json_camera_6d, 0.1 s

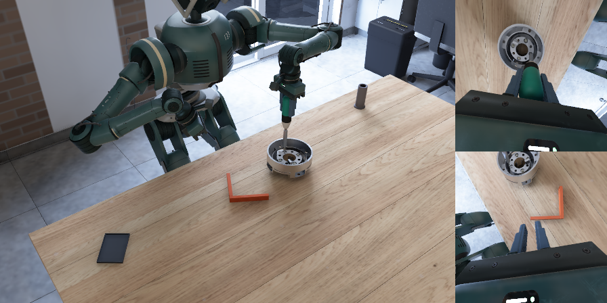R -52 -36 1597, 55 57 61, 26 58 -77, 18. L 205 -142 1663, 2 78 62, -58 -50 65, 35. Base. Camera 1130, -2 -79 -61
{"right": {"position": [-0.052, -0.036, 1.597], "rotation": [0.793, -0.584, -0.176, 0.258, 0.582, -0.771], "gripper": 0.018}, "left": {"position": [0.205, -0.142, 1.663], "rotation": [-0.817, 0.369, -0.443, -0.576, -0.500, 0.647], "gripper": 0.035}, "base": [0.000, 0.000, 0.000]}

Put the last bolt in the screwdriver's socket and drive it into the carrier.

{"right": {"position": [-0.052, -0.035, 1.597], "rotation": [0.793, -0.583, -0.176, 0.256, 0.582, -0.772], "gripper": 0.018}, "left": {"position": [0.204, -0.141, 1.664], "rotation": [-0.817, 0.367, -0.444, -0.576, -0.500, 0.647], "gripper": 0.015}, "base": [0.000, 0.000, 0.000]}
